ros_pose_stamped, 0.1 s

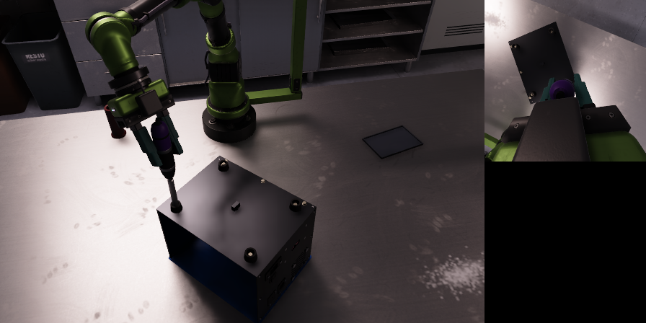R 478 -148 1095, 41 28 -87, 56 -83 0, 34. Camera 1039 -63 1587, -72 7 -69, 13 99 -4
pose: {position: {x: 0.4784, y: -0.1478, z: 1.0951}, orientation: {x: -0.923, y: -0.284, z: -0.248, w: 0.076}}
gripper: {position: 0.0345}

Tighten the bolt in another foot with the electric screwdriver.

pose: {position: {x: 0.4792, y: -0.1477, z: 1.0900}, orientation: {x: -0.923, y: -0.283, z: -0.249, w: 0.078}}
gripper: {position: 0.0000}
